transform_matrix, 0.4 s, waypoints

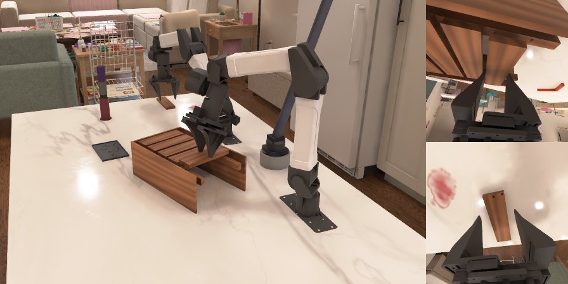R 167 -702 802, 0 0 -100, 100 3 0, 67. L 277 93 891, 45 16 -88, -33 94 0, 42. Camera 699 1231 1443, -33 -86 -40, -93 36 0
right matrix: -0.034 0.999 0.002 0.167 0.999 0.034 0.000 -0.702 0.000 0.002 -1.000 0.802; gripper: 0.067
left matrix: -0.830 -0.334 0.446 0.277 -0.292 0.943 0.162 0.093 -0.475 0.004 -0.880 0.891; gripper: 0.042

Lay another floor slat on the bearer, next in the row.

right matrix: -0.034 0.999 0.002 0.167 0.999 0.034 0.002 -0.701 0.002 0.002 -1.000 0.799; gripper: 0.068
left matrix: -0.830 -0.332 0.447 0.277 -0.291 0.943 0.161 0.094 -0.475 0.003 -0.880 0.891; gripper: 0.032
